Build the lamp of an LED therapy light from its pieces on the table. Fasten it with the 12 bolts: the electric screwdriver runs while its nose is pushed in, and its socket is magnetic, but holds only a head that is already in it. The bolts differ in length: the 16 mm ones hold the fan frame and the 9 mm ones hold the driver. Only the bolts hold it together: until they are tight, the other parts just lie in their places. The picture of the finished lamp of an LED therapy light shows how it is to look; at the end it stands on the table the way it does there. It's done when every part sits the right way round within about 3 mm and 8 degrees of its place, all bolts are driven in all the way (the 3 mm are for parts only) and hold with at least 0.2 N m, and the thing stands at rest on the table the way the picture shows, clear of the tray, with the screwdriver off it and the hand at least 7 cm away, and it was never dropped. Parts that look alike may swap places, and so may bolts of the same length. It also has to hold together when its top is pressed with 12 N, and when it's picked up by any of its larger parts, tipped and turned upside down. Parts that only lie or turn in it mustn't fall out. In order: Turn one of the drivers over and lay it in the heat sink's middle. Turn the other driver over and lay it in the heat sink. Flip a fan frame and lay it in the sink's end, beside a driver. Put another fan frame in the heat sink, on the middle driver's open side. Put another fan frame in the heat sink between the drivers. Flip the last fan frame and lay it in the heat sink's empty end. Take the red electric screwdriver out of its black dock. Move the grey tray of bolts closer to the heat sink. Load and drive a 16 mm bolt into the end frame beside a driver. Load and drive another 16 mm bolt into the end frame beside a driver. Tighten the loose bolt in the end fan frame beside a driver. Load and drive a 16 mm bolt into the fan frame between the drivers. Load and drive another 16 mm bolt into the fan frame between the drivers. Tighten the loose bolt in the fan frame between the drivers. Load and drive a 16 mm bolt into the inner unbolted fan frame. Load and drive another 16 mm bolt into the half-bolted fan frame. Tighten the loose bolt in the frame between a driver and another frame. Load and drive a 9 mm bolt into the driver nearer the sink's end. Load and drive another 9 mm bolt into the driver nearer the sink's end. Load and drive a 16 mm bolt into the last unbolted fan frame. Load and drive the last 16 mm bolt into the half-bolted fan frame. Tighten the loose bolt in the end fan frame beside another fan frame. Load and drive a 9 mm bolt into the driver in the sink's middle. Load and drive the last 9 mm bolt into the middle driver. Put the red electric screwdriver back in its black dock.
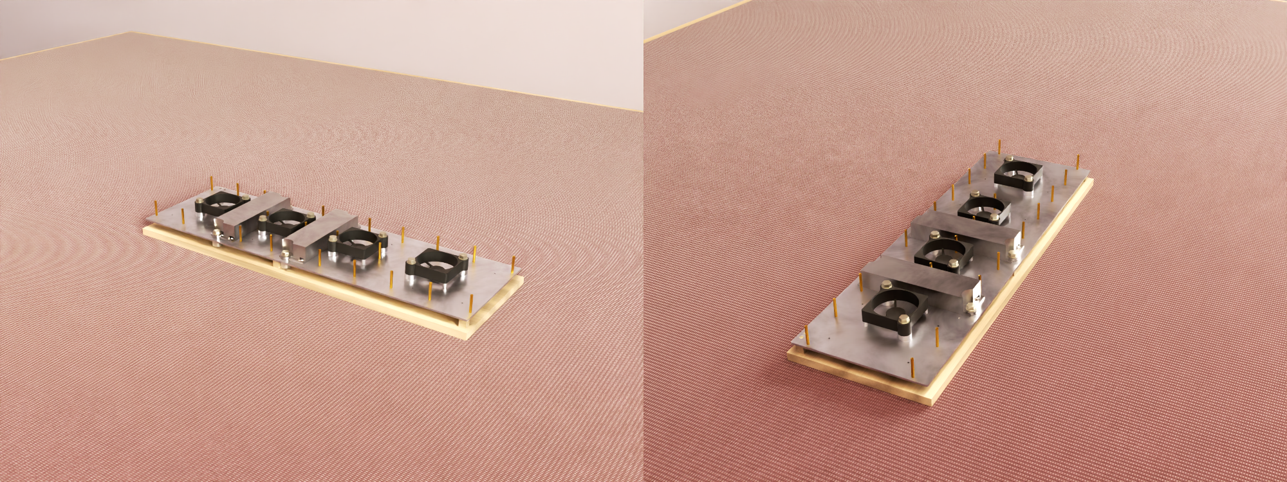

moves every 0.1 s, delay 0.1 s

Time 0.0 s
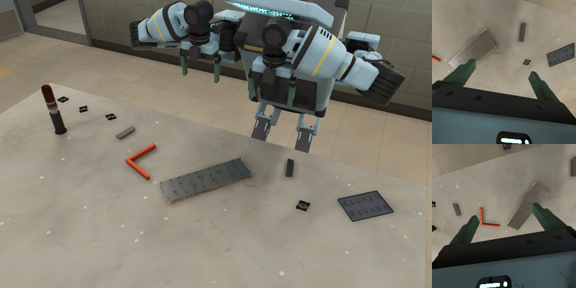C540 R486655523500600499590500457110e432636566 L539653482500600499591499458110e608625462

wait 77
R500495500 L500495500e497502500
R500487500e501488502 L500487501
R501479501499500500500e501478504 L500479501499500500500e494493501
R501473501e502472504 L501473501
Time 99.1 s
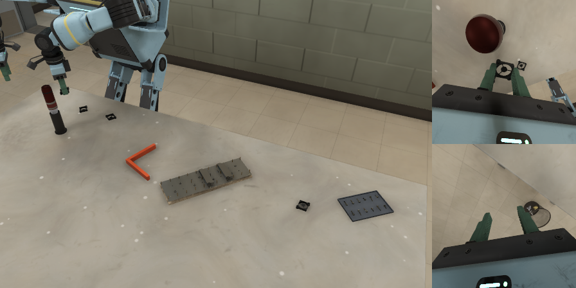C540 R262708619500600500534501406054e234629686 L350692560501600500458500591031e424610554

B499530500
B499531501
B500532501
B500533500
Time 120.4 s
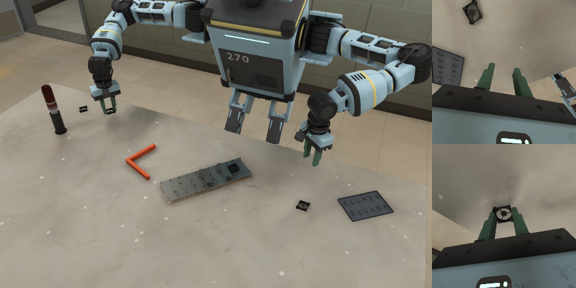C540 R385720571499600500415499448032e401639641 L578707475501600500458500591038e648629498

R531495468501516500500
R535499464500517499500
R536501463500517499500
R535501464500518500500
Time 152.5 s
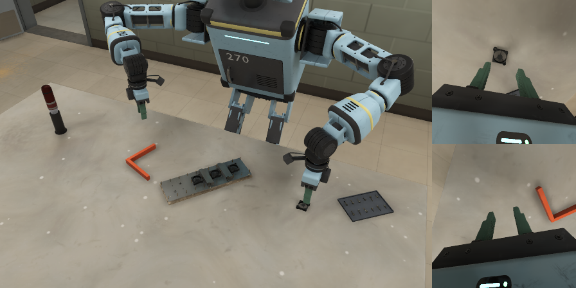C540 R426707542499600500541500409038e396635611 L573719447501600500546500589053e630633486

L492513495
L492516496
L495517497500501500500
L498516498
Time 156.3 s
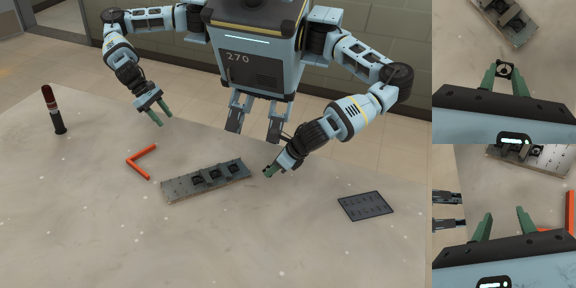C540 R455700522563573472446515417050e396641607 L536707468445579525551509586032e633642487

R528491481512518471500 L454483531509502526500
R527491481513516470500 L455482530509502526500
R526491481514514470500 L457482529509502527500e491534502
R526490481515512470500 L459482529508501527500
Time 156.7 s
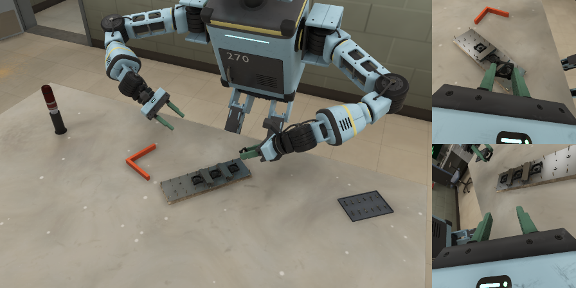C540 R467696513581547464442555440050e398649602 L517699481421549536549517585032e630655488

R527489482516510469500 L460482530508500526500
R526490482517508469500e510525482 L464484526507500523500
R525491482517505470500 L471487521506500519500
R525491482513503475500 L479490515505500514500
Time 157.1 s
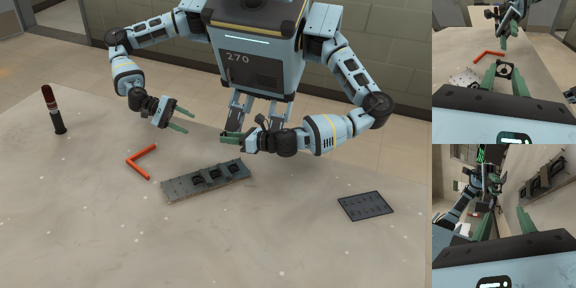C540 R479692505590516461469588465050e402660594 L501692493410514540543524587031e623672491

R527495484509502483500 L486494511504500510500
R524496487505501491500 L492496506502500506500
R518498491
R510499496
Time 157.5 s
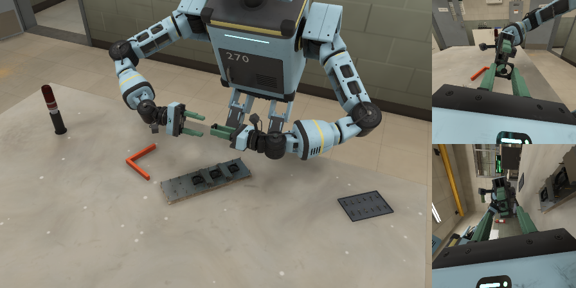C540 R489690499591501460489597476050e406667587 L495689497409500541539525588031e619678494

R504500499500500500500
hold
R500500500
hold
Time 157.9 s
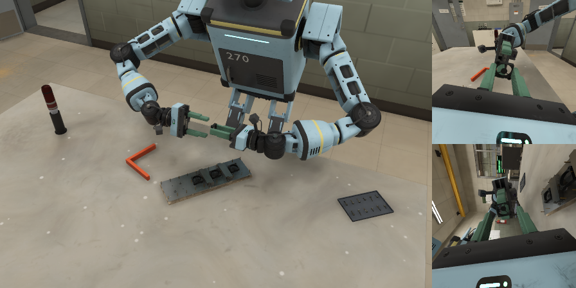C540 R491689498591501460489597476050e407667586 L495689497409500541539525588031e619678494

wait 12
R505500499
R510499497
R513499496
R511499495
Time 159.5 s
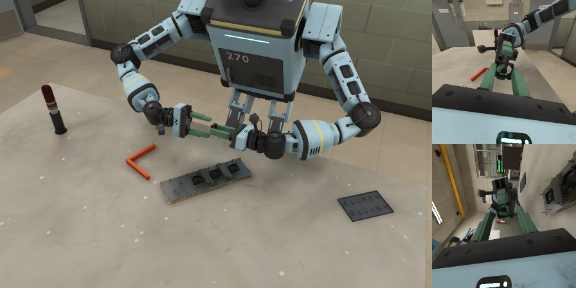C540 R494689497592501460489597476050e408668584 L495689497409500541539525588031e619678494

R509500497
R506500498
hold
hold
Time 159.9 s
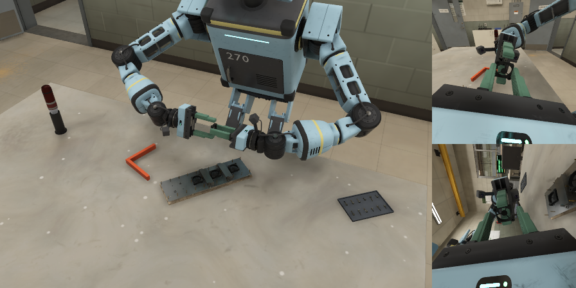C540 R497689496592501460489597476050e409669583 L495689497409500541539525588031e619678494

R500500500501500500460
R500500500501500500460
R500500500500500500460
R500500500500500500490
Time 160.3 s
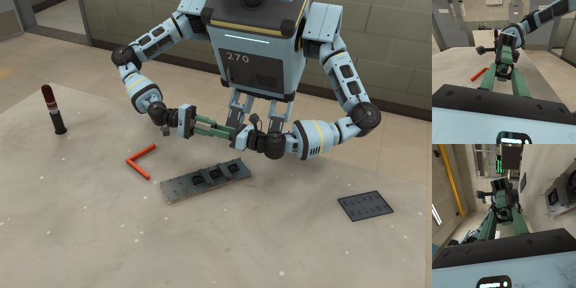C540 R497689496591501460489597477032e409669583 L495689497409500541540525588031e619678494

R500500500500500500490 L500500500
R500500500500500500490
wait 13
L500500500500500500522
hold
hold
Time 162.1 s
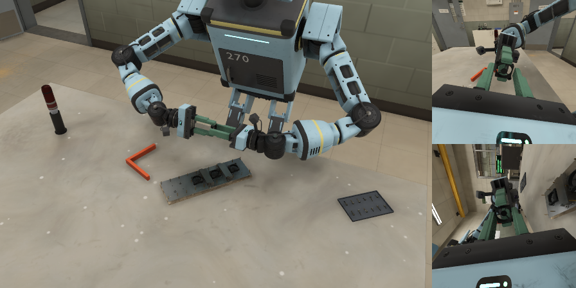C540 R497689496591501460489597477032e409669582 L495689497409500541540525588053e619678494

hold
hold
R495500501499500501500 L504500498
R488501504498500502500 L511500495
R485505500494499510500 L519501491499500499500
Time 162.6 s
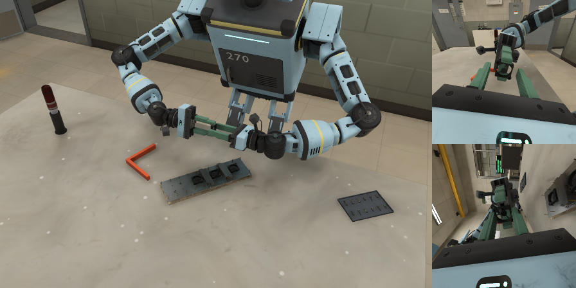C540 R496689496591502460488596476032e408668584 L497689496409500541540525588053e621678494

R487511492489498520500 L524501490498500496500
R489514485485497527500 L530504489495500490500
R489516483483495530500e499468479 L536508489492500482500e529457493
R488515483483492531500 L542512490490500476500
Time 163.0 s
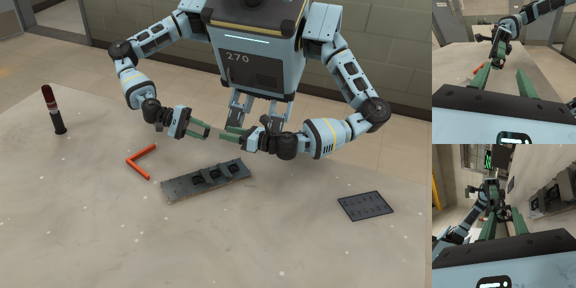C540 R490694493589523461461582459032e406658578 L508691492409513540542526587053e632667493

R488515483484490530500 L546515489488500473500
R489514484485488530500 L548515488488500472500
R488514484486486529500 L548514487488500472500
R487513484487484529500 L549513488488501471500
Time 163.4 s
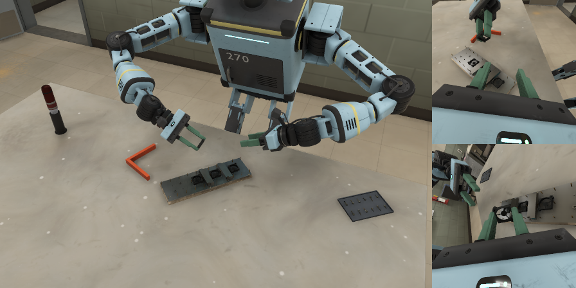C540 R485700485578552466440546434032e409645568 L528697487422553534551522583053e642648494

R487514485488483528500 L550514488488501471500e512473506
R487513485489481528500 L552513488487500471500
R488513484490479527500 L553511489487500471500
R488513484492478526500 L552510488488501472500
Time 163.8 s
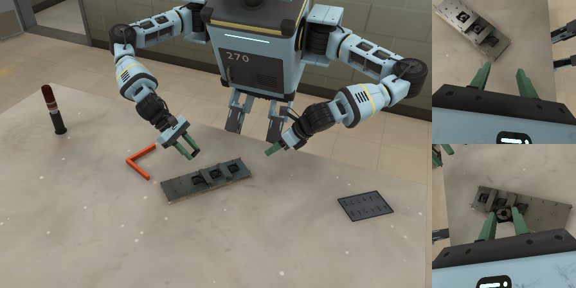C540 R479706479560576474450509414032e417636557 L550702482452585520559514580053e648638497

R487513485494477525500 L549508488489501473500
R486513485496475525500e529490474 L543507490490500475500
R485512485497474524500 L536506491491500479500e499494499
R486511485499473523500 L527505493494501484500
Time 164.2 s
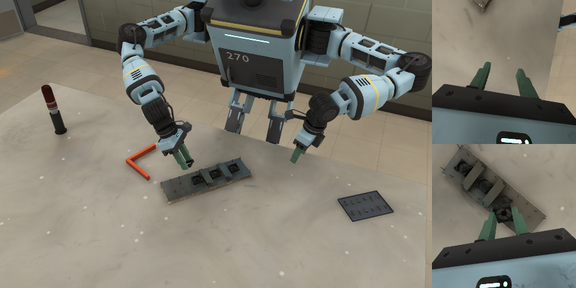C540 R473712472535592484486489402032e429633546 L571706477487599505562504579053e649636499

R487510485501473522500 L518502496496501489500
R489511487503474520500 L511502499498500494500
R490510488504476518500 L504500499499500498500
R492509492503483513500
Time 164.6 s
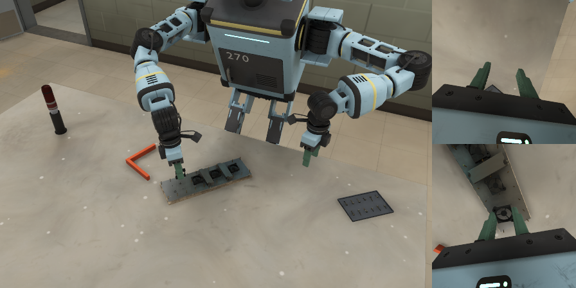C540 R467716466509600496529494404032e445636537 L578707475500600499562500578053e649635499

R496508495502491507500
R498507498
R499505499500499501500
R499503499
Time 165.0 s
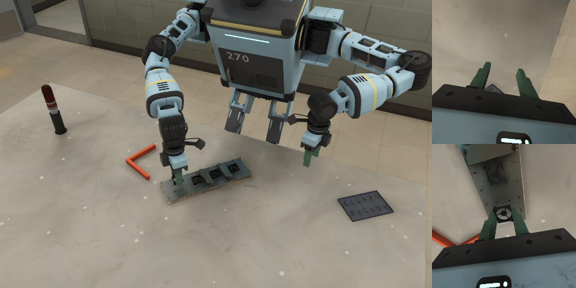C540 R465719464499600499541500409032e450638535 L578707475501600499562500578053e649635498

R500503500500499500500
hold
hold
hold
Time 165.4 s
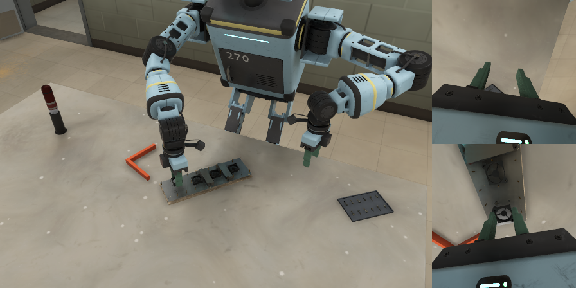C540 R465720464499600499542500409032e450639535 L578707475501600499562500578053e649635498

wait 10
R500501500
R500503499
R500505499
R501506500
R500505500
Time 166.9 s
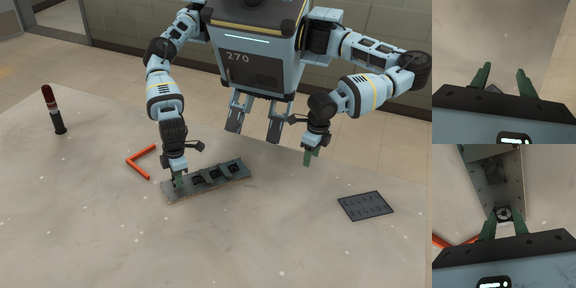C540 R465721464499600499542500409032e450641535 L578707475501600499562500578053e649635498

R500504500
R500504499
R500505499
R500505500
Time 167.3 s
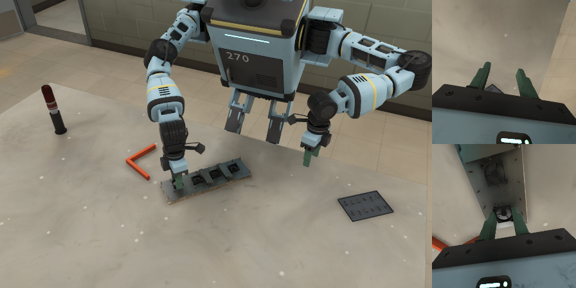C540 R465723463499600499542500409032e451642535 L578707475501600499562500578053e649635498

R500505500
R500505500
R500505500
R499503500
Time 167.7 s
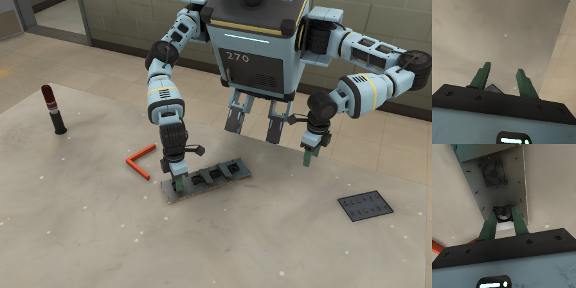C540 R465726464499600499542500409032e452644535 L578707475501600499562500578053e649635498

hold
hold
hold
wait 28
R500502500500500501514
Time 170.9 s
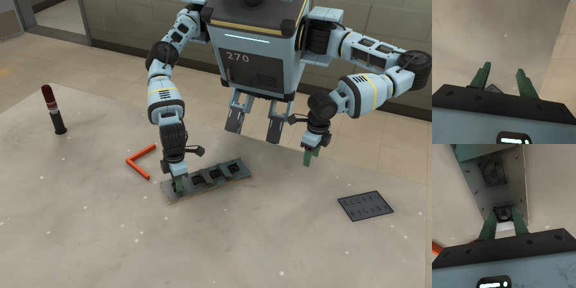C540 R465726463500600499542499409032e452644535 L578707475501600499562500578053e649635498

R500502500500500501507
hold
hold
R500495500
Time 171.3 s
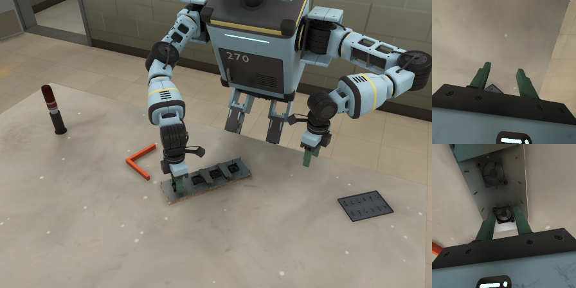C540 R465726463499600499542500409039e452644535 L578707475501600499562500578053e649635498

R499486500
R496479502500500500528
R490476507
R481476515501499500500
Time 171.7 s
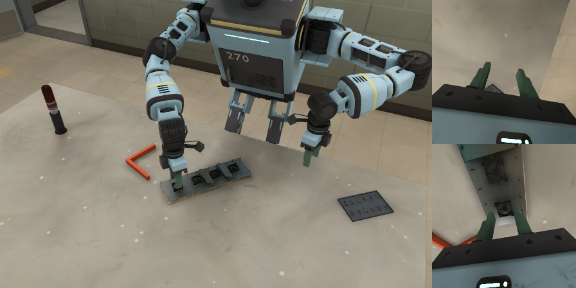C540 R463718465498600499542500409052e447638536 L578707475500600499562500578053e649635498

R471477524501498499500e463471518
R464479529500498499500 Le500499500
R462480530500497500500
R462477528500497500500
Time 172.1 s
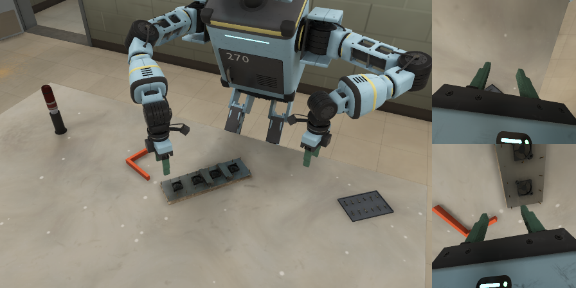C540 R449708476499600498545499411067e431625546 L577706475500600499562500578053e649635498

R462482530501498500500
R461477529501498500500
R461477529501497500500
R460478528
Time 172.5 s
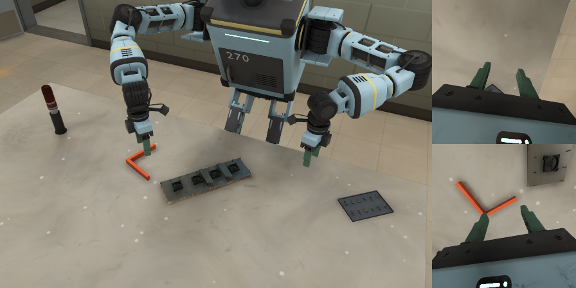C540 R432699489499600499548500412067e417618560 L578707475501600499562500578053e649635498

R461478528501498500500
R462478528501497500500
R462477528500497500500
R462477528500498500500
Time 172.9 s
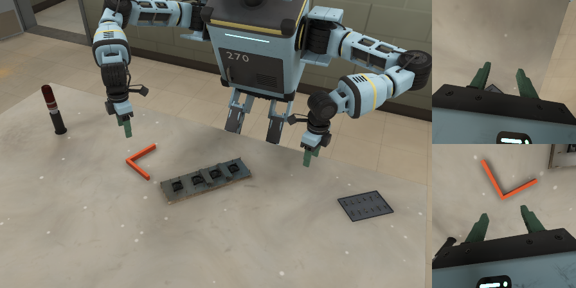C540 R416690501499600499552500414067e408615576 L578707475500600499562500578053e649635498

R462478528501498500500e485501533
R462479528501497501500
R462479527
R462477527500498500500
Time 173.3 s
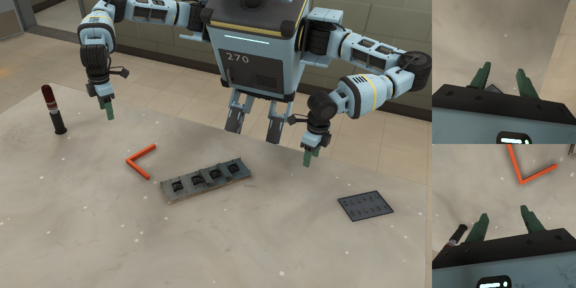C540 R399680513498600500554501416067e402615590 L578707475500600499562500578053e649636498

R462479530500497500500
R464480530500497500500e493506527
R468481526501498500500 Le499497499
R474485520
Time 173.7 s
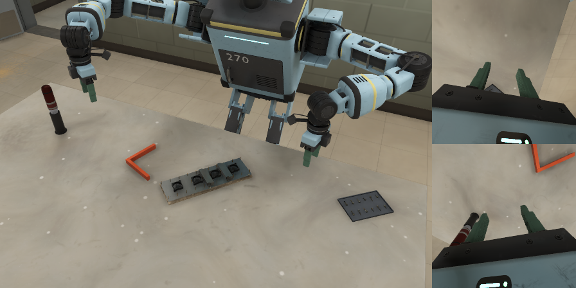C540 R384671526499600500558500418067e399616601 L578707475501600500562500578053e649636498

R481488513500499501500
R489495508 L501502500
R495497503
hold
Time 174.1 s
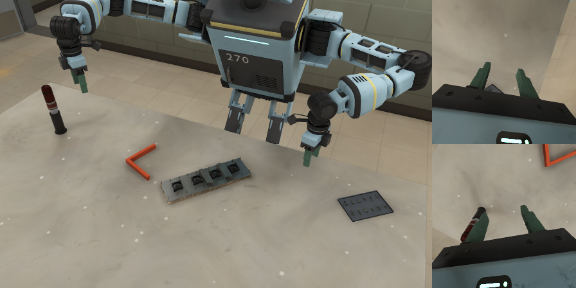C540 R378668530498600500558501419067e399616604 L578707475501600499562500578053e649635498

hold
hold
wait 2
B500498500
B500493500
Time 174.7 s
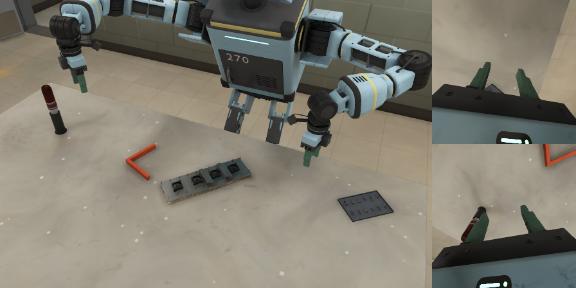C540 R378668530498600500558501419067e399616604 L578707475500600499562500578053e649635498

B501486500
B501480500
B501476500
B501472500
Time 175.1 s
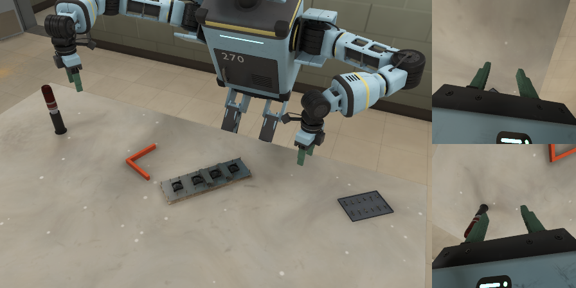C540 R371668533498600500558501419067e392616607 L570707478501600500562500578053e642635501

B502468500
B502466500
B502465500
B501465500
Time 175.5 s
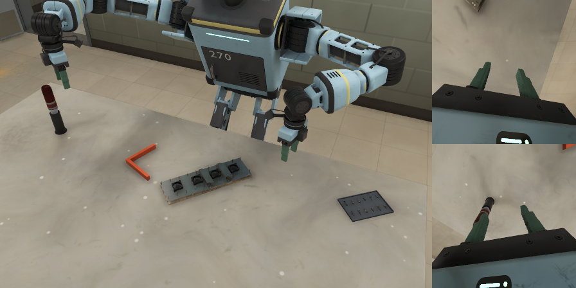C540 R357668538498600500558501419067e378616612 L557707483501600499562500578053e628635507

R501500500 B501466500
B501468499
B502471499
B502475500
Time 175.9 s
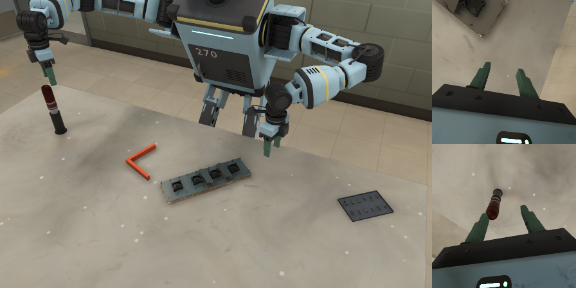C540 R344668544498600500558501419067e365616618 L543707488501600499562500578053e615635512

B501480500
B500486500
B500492500
hold
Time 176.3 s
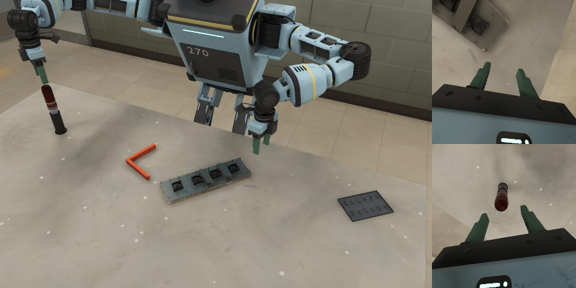C540 R337668546498600500558501419067e359616620 L537707491501600499562500578053e609635514

hold
hold
hold
hold
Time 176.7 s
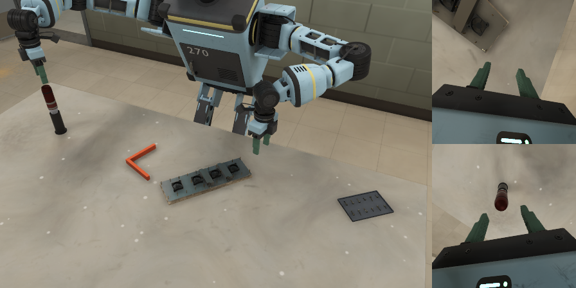C540 R338668546498600500558501419067e359616620 L537707491501600499562500578053e609635514

hold
hold
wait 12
R500502500
R500509501
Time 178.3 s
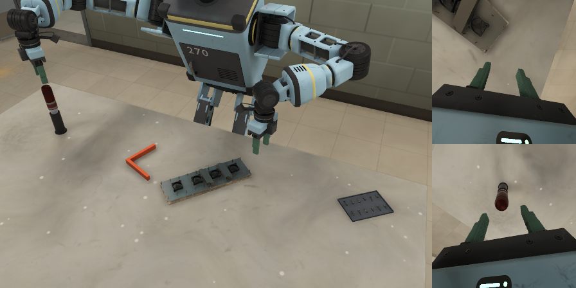C540 R338668546498600500558501419067e359616620 L537707491501600499562500578053e609635514

R499517502
R499525502
R499531503500499499500
R499533503
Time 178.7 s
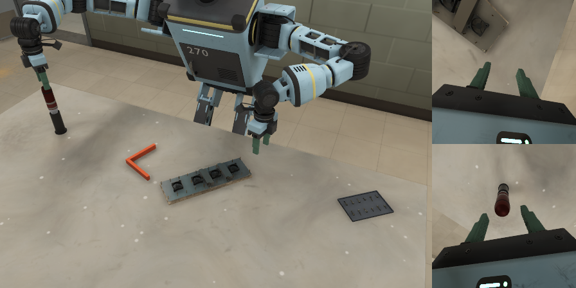C540 R337678547499600500559501419067e358620621 L537707491501600499562500578053e609635514

R499533501
R501531500
R501527500e499505498
R500520500 Le500500500
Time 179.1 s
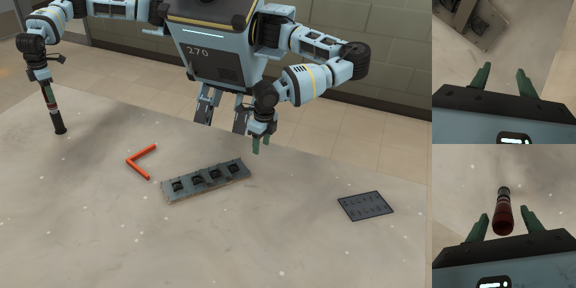C540 R338692547499600500559501419067e357624621 L537707491501600499562500578053e609635514

R500513500
R500510501
R500503499
hold
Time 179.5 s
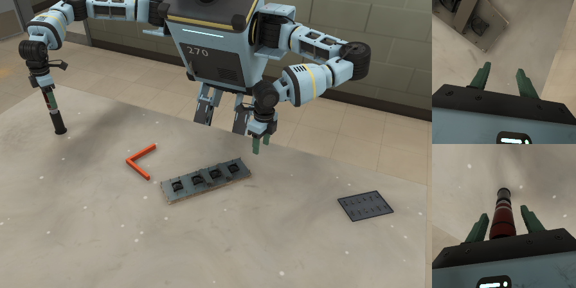C540 R338696547499600500559501419067e357626620 L537707491501600499562500578053e609635514

hold
R500500500500500500460
R500500500500500500460
R500500500500500500460
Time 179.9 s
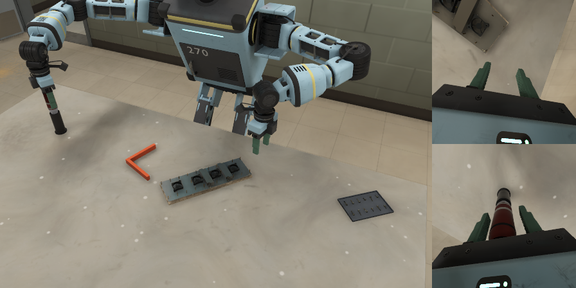C540 R338696547499600500559501419046e357626620 L537707491501600499562500578053e609635514

R500500500500500500460
R501500499500500500490
R501500499500500500490
R500500499499500500490
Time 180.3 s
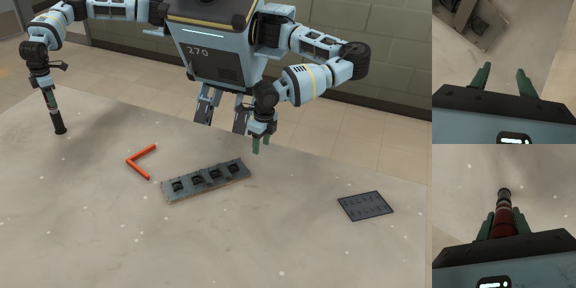C540 R337696548499600500559501419037e357626620 L537707491501600499562500578053e609635514

hold
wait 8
L500500500500500500540
R501494499e501495500 L503501497500497500540
R501485499 L507503493500493500540e503501503
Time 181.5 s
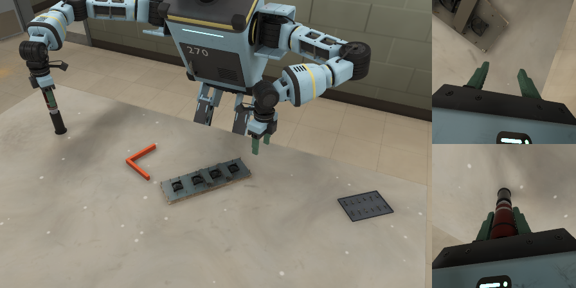C540 R337696548499600500559501419037e357626621 L538707490501600499561500579074e609636514

R501471500500500500500e501490503 L514505489500486500536
R499459500 L521506484500479500500
R499458502 L529511480501473500500
R499452500 L533510475500470500500
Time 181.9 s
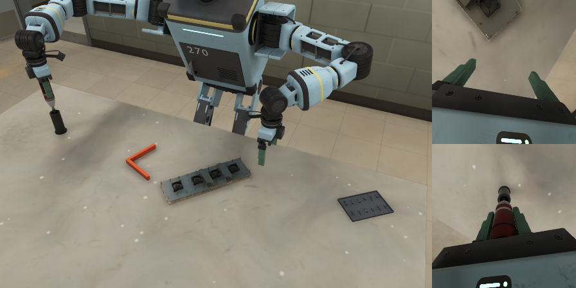C540 R337681548499600500559500419037e357621622 L546710484501600500535500594110e613637518

R507456502 L535512474500469500500
R519461504 L533511475499470500500
R532475507 L528510479499474500500
R542491509 L523508484500479500500
